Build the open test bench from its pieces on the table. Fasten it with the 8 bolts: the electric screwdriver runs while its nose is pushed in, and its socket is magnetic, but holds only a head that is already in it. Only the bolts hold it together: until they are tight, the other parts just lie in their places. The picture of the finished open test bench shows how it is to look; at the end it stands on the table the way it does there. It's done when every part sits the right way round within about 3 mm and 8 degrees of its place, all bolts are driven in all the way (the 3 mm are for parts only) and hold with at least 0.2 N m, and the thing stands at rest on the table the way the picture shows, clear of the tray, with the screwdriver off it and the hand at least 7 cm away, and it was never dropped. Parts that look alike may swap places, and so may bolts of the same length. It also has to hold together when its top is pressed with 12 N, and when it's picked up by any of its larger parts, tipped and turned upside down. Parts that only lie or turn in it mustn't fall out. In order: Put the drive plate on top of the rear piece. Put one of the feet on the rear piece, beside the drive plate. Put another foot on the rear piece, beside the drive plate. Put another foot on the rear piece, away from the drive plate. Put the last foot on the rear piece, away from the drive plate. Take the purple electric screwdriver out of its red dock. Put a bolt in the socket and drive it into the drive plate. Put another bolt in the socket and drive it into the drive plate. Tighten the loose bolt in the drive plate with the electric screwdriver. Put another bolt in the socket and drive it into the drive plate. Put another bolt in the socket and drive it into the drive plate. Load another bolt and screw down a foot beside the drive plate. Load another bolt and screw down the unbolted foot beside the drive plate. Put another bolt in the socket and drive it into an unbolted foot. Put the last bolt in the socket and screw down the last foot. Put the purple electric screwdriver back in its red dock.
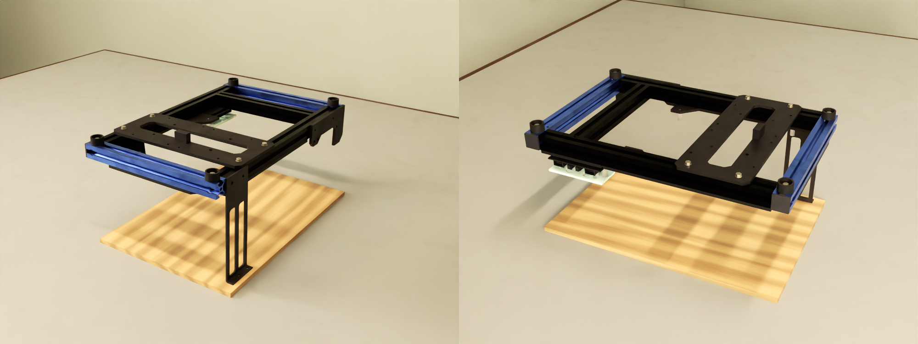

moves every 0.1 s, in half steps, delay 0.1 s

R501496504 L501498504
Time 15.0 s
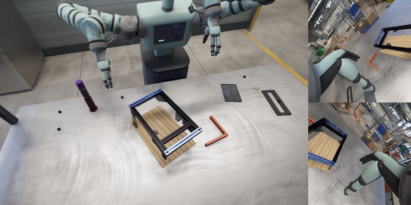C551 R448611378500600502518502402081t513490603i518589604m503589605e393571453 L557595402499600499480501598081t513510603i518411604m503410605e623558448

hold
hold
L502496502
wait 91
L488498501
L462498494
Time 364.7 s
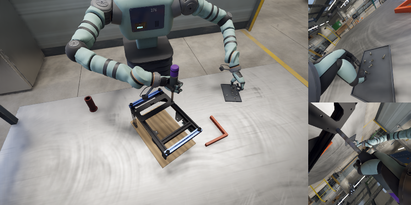C551 R527620362581520445553518583000t531555586i516528562m505527562e416590396 L621681419495598480441513580006t515473590i515448592m505463562e612615515

hold
R496502501m500512485
hold
hold
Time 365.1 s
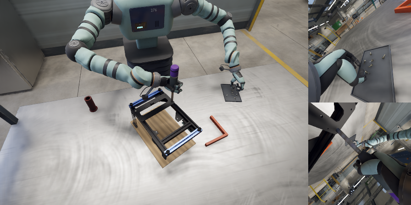C551 R527620362581519445552518583000t531555586i516528562m505527562e416591396 L621681419495598480441513580006t515473590i515448592m505463562e612615515

hold
hold
hold
R498502500
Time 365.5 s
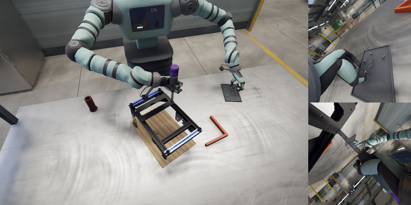C551 R527620362581520445553518583000t531555586i516528562m505527562e416591396 L621681419495598480441513580006t515473590i515448592m505463562e612615515

hold
hold
hold
hold
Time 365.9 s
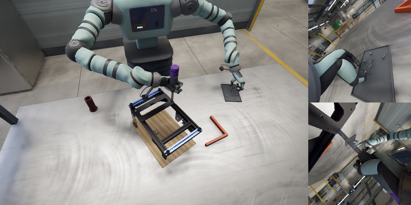C551 R527621362581520445553518583000t531555586i516528562m505527562e416591396 L621681419495598480442513580006t515473590i515448592m505463562e612615515

R496502501t498506496
hold
hold
hold
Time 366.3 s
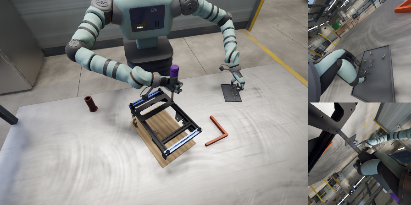C551 R527621362581520445553518583000t531555585i516528562m505527562e416591396 L621681419495598480441513580006t515473590i515448592m505463562e612615515

hold
hold
hold
Ri503509482
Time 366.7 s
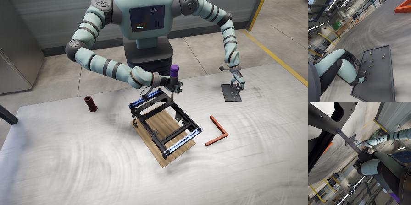C551 R527621362581520445553518583000t531555585i516528562m505527562e416591396 L621681419495598480441513580006t515473590i515448592m505463562e612615515

hold
hold
hold
Re499526504
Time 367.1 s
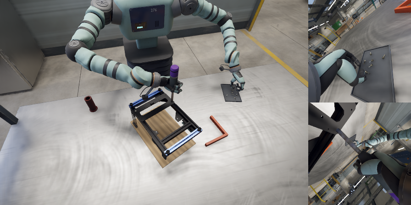C551 R527621362581520445553518583000t531555585i517528562m505527562e416591396 L621681419495598480441513580006t515473590i515448592m505463562e612615515

R497490503i502509482
R497472503
R497470503
R497478503
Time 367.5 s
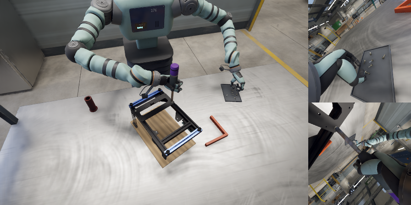C551 R527618362581519444553518583000t531555585i517528562m505527562e415591396 L621682419495598480441513580006t515473590i515448592m505463562e612615515

R497490505
Rt497506497
hold
hold
hold
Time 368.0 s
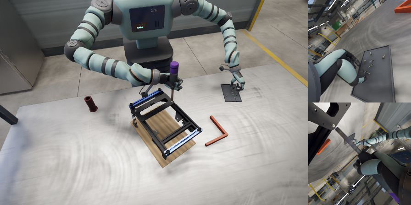C551 R527616363581518444553518583000t531555586i516528562m505527562e415590396 L621681419495598480442513580006t515473590i515448592m505463562e612615515

hold
hold
hold
Rt498507496i501509482
hold
hold
hold
hold
Rm500512484
hold
hold
Rt497507496
hold
hold
Ri502509482m500512485
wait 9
R497492503
R497486503
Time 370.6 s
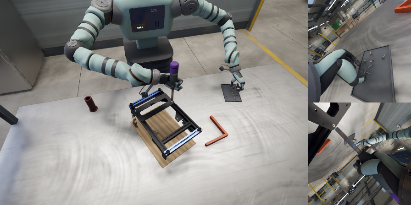C551 R527616363581518444553518583000t531555586i516528562m505527561e415590396 L621681419495598480441513580006t515473590i515448592m505463562e612615515

R494478501
R483468498t497506495
R468460493
R448458487
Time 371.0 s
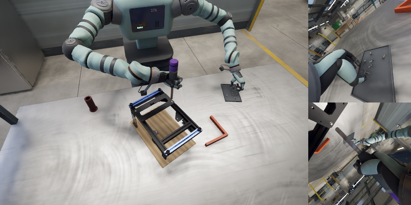C551 R525613362581518444553518583000t531555586i516528562m505527561e413587396 L621682419495598480441513580006t515473590i515448592m505463562e612615515

R430462481
R417472478
R410482475
R409494471
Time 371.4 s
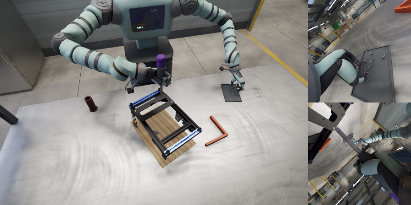C551 R511605358581518444553518583000t530555584i516528562m505527561e402583399 L621681419495598480442513580006t515473590i515448592m505463562e612615515

R410506473500500502500t498505497
R414518474
R423528476t498505498
R443536482
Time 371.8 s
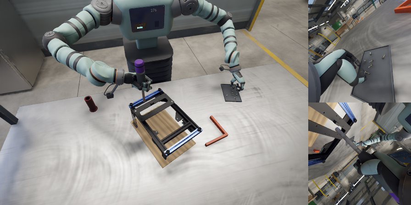C551 R494606353581519444553519583000t530555584i516528562m505527561e391585405 L621681419495598480442513580006t515473590i515448592m505463562e612615515

R463534490
R481526496
R494516501498500502500
hold
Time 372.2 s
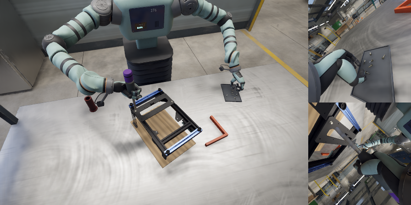C551 R483614349581518444553519583000t531555586i516528562m505527561e388589407 L621681419495598480442513580006t515473590i515448592m505463562e612615515

hold
R498496502m500513486 L498496502
hold
hold
hold
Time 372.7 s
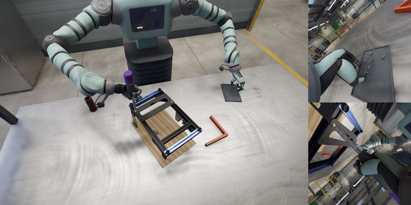C551 R483616349581519444553520583000t531555586i516528562m505527562e388590407 L621681419495598480442513580006t515473590i515448592m505463562e612615515

Ri503509482
hold
hold
hold
Rm500512485
hold
Ri502509482
hold
hold
hold
hold
hold
hold
hold
hold
Ri501509482
hold
hold
hold
hold
hold
hold
hold
hold
hold
hold
Ri502509482
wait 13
R499498504
R501502506t498506496
R503504505
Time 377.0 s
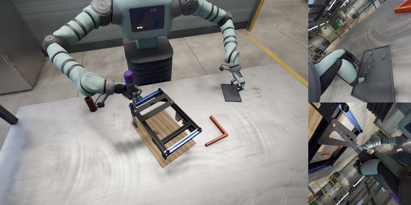C551 R483616349581519444553520583000t531555586i516528562m505527562e388590407 L621681419495598480442513580006t515473590i515448592m505463562e612615515

R503506505
R501506506
R499504504
R498502502
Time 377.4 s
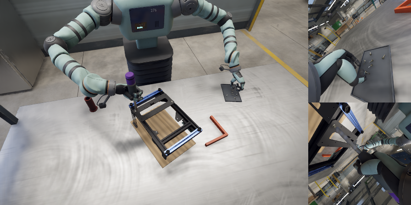C551 R484618350581519444553520583000t531555585i516528562m505527562e389591407 L621681419495598480442513580006t515473590i515448592m505463562e612615515

R498500502
R498500502
hold
hold
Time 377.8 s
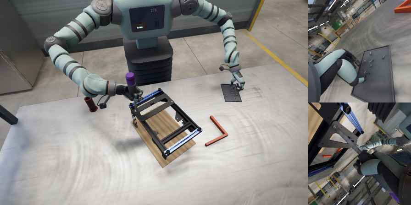C551 R484619350581519444553520583000t531555585i516528562m505527561e389591407 L621681419495598480442513580006t515473590i515448592m505463562e612615515

hold
hold
hold
R496502501
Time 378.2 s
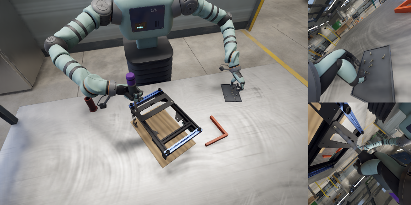C551 R484619350581519444552520583000t531555585i516528562m505527561e389591407 L621681419495598480441513580006t515473590i515448592m505463562e612615515

R498504500
R498506502
Ri503509482
R498506502m500512485
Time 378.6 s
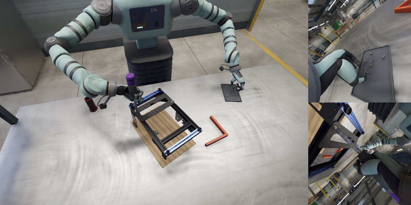C551 R484619350581519444553520583000t531555585i516528562m505527561e389591407 L621681419495598480441513580006t515473590i515448592m505463562e612615515

hold
R498504502t497506497
R498506502502500498500
R498504502
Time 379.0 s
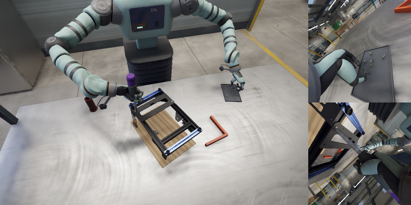C551 R484620350581520444552521583000t531555585i516528562m504527561e390591407 L621681419495598480442513580006t515473590i515448592m505463562e612615515

hold
Ri502509482
hold
hold
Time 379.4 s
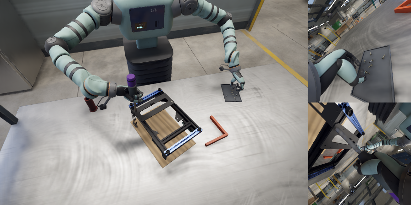C551 R484620350581520445552520583000t531555586i516528562m504527561e390591407 L621681419495598480442513580006t515473590i515448592m505463562e612615515

hold
hold
R500502502
hold
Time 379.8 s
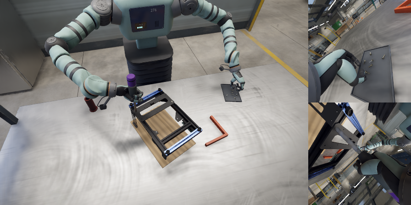C551 R484620350581520445552520583000t531555586i516528562m504527561e390592407 L621681419495598480442513580006t515473590i515448592m505463562e612615515

hold
R501502504
hold
R498502502
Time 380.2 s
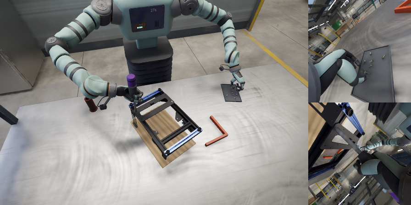C551 R484620350581520445552520583000t531555586i516528562m504527561e390592407 L621681419495598480442513580006t515473590i515448592m505463562e612615515

R500502502
Rm501512485
hold
hold
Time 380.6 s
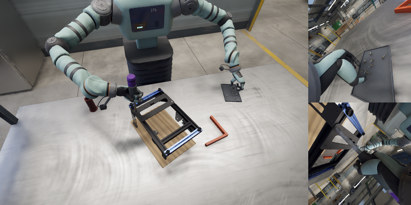C551 R484621350581520445552520583000t530555586i516528562m505527561e390592407 L621681419495598480442513580006t515473590i515448592m505463562e612615515

R498504502
hold
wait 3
Rt498505496
hold
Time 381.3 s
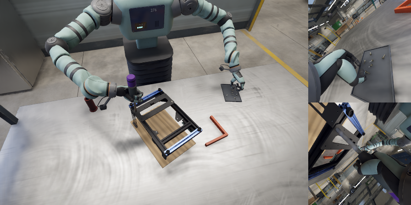C551 R484621350581520445552520583000t530555586i516528562m505527561e390592407 L621681419495598480442513580006t515473590i515448592m505463562e612615515

hold
hold
hold
R500490502
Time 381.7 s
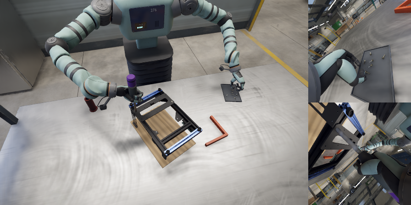C551 R484621350581520445552520583000t530555585i516528562m505527561e390592407 L621681419495598480442513580006t515473590i515448592m505463562e612615515

R498470502
R499468504t498505498m500512485
R499478504
hold
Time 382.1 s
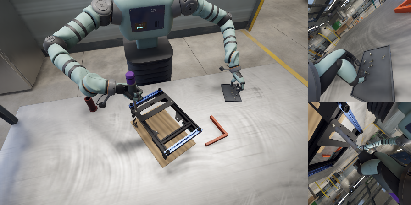C551 R484617350581519444552520583000t531555585i516528562m505527561e389590407 L621681419495598480441513580006t515473590i515448592m505463562e612615515

Rt498505497
hold
hold
hold
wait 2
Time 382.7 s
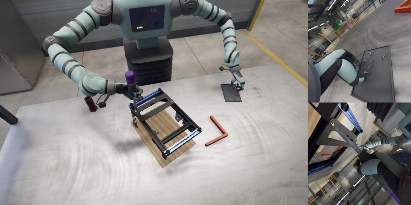C551 R484616350581519444553519583000t531555585i516528562m505527561e389590407 L621681419495598480442513580006t515473590i515448592m505463562e612615515

hold
hold
hold
hold
hold
hold
hold
hold
hold
hold
Ri502509483
hold
hold
Rm499512485
hold
hold
hold
Rm500512485
hold
hold
hold
Rm501512485
hold
hold
hold
Rt497505497
hold
hold
hold
Rm500512485
hold
Rt497504498
hold
hold
hold
hold
hold
hold
Rm499512485
hold
hold
hold
Rm500512485
Rt498505497
hold
hold
Rm501512485
hold
hold
hold
hold
hold
hold
hold
hold
hold
Rm500512485
hold
hold
hold
hold
hold
hold
hold
hold
hold
hold
hold
Rm499512485
hold
hold
hold
Rm500512485
hold
hold
hold
Rm501512485
hold
hold
hold
hold
hold
hold
hold
hold
hold
Rm500512485
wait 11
Rm499512485
Rt498505497
hold
L498498500
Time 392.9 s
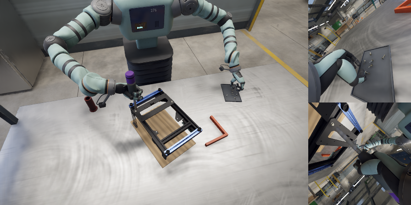C551 R484616350581519444553519583000t531555585i516528562m504527561e389590407 L621681419495598480442513580006t515473590i515448592m505463562e612615515

Ri501509483m500512485 L496498501
L494500499
L491502498
Rm501512485 L491502496
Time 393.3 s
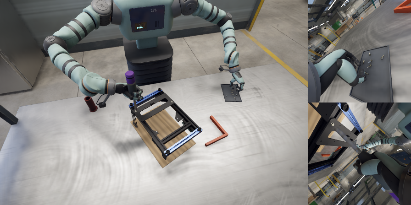C551 R484616350581519444553519583000t531555585i516528562m504527561e389590407 L620682418495598480441513580006t515473590i515448592m505463562e612615515

L491502496
Ri502509483 L491504496
L491504496
L491504498500502500500
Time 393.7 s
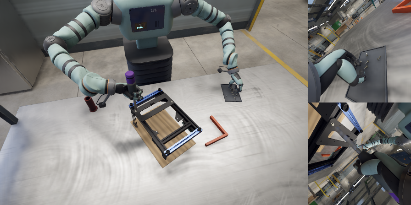C551 R484616350581519444553519583000t531555585i516528562m505527561e389590407 L619683417495598480442513580006t515473590i515448592m505463562e611618514

L492504500
L494504499
L498506500
L498506502
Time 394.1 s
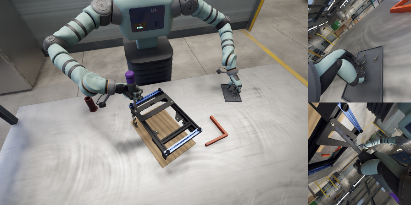C551 R484616350581519444553519583000t531555585i516528562m505527561e389590407 L617685416494598480442513581006t515473590i515448592m505463562e610619513

L498504500
hold
L500496502
L500496502t500501502
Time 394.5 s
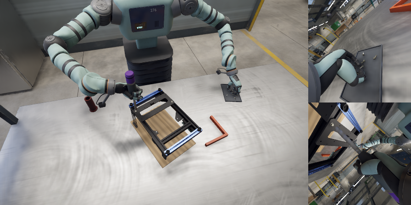C551 R484616350581519444553519583000t531555585i516528562m505527561e389590407 L617686416494598480442513581005t515473589i515448592m505463562e610620513

hold
Rm500512485 L498498502
hold
hold
Ri502509483
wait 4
Lt500502501
hold
Lt500499500i500502500
L498502500t500499499i500502499
L498504498t501496498i501504498m500500498
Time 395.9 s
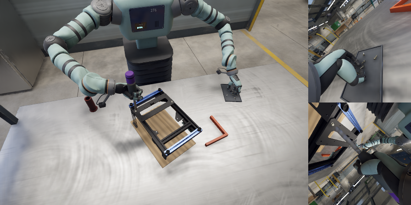C551 R484616350581519444553519583000t531555585i516528562m505527561e389590407 L617686416494598480442513581005t515473591i515448592m505463562e610620513

L498504500t501494498i501506497m500500497
L498504502
Lm500500497
Lt499503502i499496502m500500502
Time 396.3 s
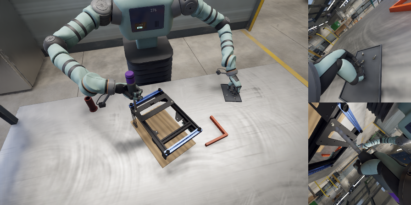C551 R484616350581519444553519583000t531555585i516528562m505527561e389590407 L617686416494598480442513581000t515468588i516454589m505463559e609621513

Lt499504503i499497503m500500504
Lt500501502i500500501m500500503
L499502504t500499500i501505498m500500499
Lt500497499i501506497m500500497
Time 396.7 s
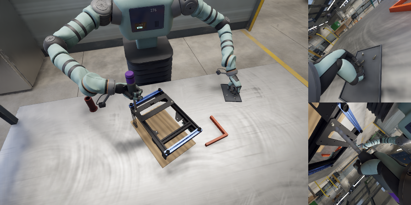C551 R484616350581519444553519583000t531555585i516528562m505527561e389590407 L617686416495598480442513581000t515468588i515452591m505463562e609621513

Lt499502502i499499501m500500501
Rt497505497m499512485 Lt499503503i499498502
Lt500501502i500500501m500500502
Lt500498500i501504498m500500498
